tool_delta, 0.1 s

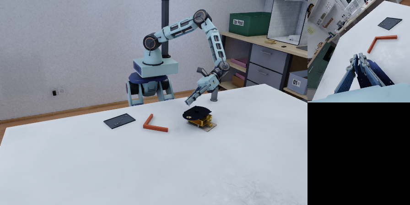R 175 522 1114, -69 40 -60, -45 41 79, 6. Base. Camera 663, 0 43 90, 100 1 0

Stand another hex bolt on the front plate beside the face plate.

R469481478506514470494 B500500500
